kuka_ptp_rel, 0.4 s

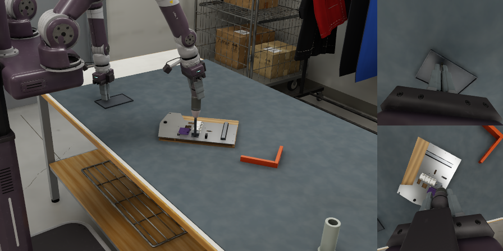R joints 9 40 25 87 -1 14 1, 528 -264 197, 25 -5 -97, -16 -99 1, 36. L joints 12 57 41 76 27 7 -105, 409 253 24, 2 -5 -100, 91 42 -1, 7. Torso joints 819. Base. Camera -430 -1482 845, 54 71 -45, 80 -59 2

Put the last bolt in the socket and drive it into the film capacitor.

R: GRIP(26.1)
L: PTP_REL {A1 0.23, A2 0.00, A3 0.33, A4 -0.37, A5 -0.14, A6 0.03, A7 -0.14}
L: GRIP(3.7)
